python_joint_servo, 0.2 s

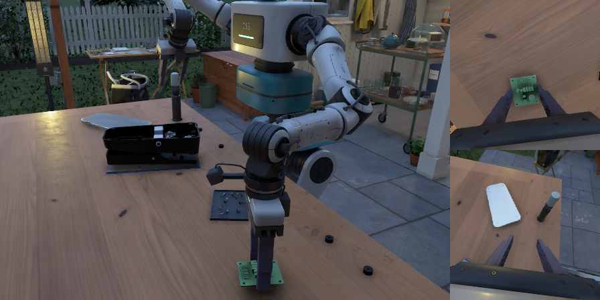R joints 126 32 -119 129 -75 95 -9, 332 -247 981, 4 -50 -87, -100 -7 0, 64. L joints 36 58 -16 57 56 -95 -40, 442 619 799, 0 0 -100, -35 -94 0, 66. Torso joints 346. Base. Camera 747 1113 1282, -39 -84 -38, -90 43 0
right.servo_j([2.197, 0.563, -2.083, 2.245, -1.310, 1.666, -0.154])
right.gripper.move(0.064)
left.servo_j([0.628, 1.013, -0.280, 0.997, 0.970, -1.651, -0.707])
left.gripper.move(0.066)
torso.move(0.346)
base.move(0.000, 0.000, 0.000)

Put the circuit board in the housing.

left.servo_j([0.626, 1.016, -0.278, 1.004, 0.973, -1.657, -0.704])
left.gripper.move(0.056)
